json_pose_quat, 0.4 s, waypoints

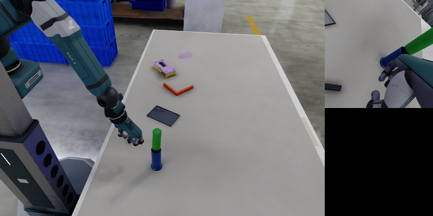R -55 -517 848, 7 28 -96, -24 -93 -29, 14, tips 17 26 106, 17 67 108, 6 43 74. Base. Camera -621 -732 1551, 74 10 -66, 13 -99 0
{"arm": {"position": [-0.055, -0.517, 0.848], "rotation": [0.147, -0.981, 0.123, -0.019], "gripper": 0.014, "thumb": [0.017, 0.026, 0.106], "index": [0.017, 0.067, 0.108], "middle": [0.006, 0.043, 0.074]}, "base": [0.000, 0.000, 0.000]}

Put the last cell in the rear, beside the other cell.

{"arm": {"position": [-0.052, -0.522, 0.807], "rotation": [0.147, -0.982, 0.115, -0.017], "thumb": [0.017, 0.027, 0.106], "middle": [0.006, 0.044, 0.074]}}
